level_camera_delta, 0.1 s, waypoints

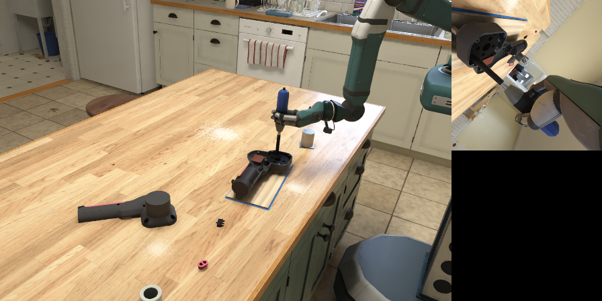R 185 472 1140, -89 1 46, -46 1 -89, 20, tips 15 29 124, 24 64 125, 6 64 125. Base. Camera 653, 2 47 88, 100 -4 0

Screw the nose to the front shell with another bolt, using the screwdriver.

R501500499500500501499t500500500i500500499m501499500 B500500501
